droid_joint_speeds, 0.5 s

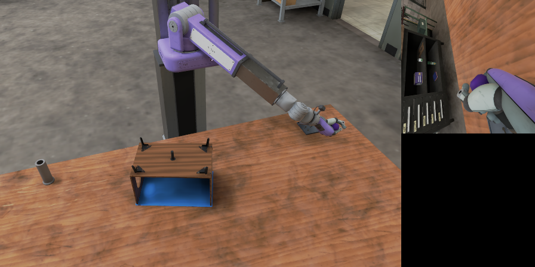R joints -35 67 194 72 -35 39, 610 563 85, -20 98 -6, 68 9 -73, 0, tips 36 65 102, 19 31 74, 6 29 74, -8 26 69, -20 27 69. Torso joints 695. Base. Camera 1567 -364 1031, -74 20 -64, 29 96 -3

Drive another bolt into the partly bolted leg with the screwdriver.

[0.03, -0.02, -0.002, 0.32, -0.10, -0.33, 1.00, 0.000, 0.000, 0.000, 0.000, 0.000, 0.000, -0.003, -0.001, -0.002, 0.000, 0.000, 0.000, 0.000, 0.000, 0.000, 0.000, 0.000, 0.000, 0.000]
